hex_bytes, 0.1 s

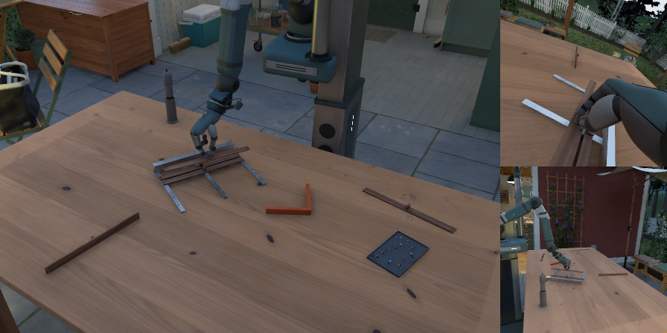R -146 796 1270, 14 95 -26, -90 1 -44, 0, tips 16 37 124, 16 55 125, 7 45 63. Base. Camera 880, -1 55 83, 100 1 0

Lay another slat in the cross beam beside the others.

84C7F681A80F8017D6FFF800800800800800800800800800800800800
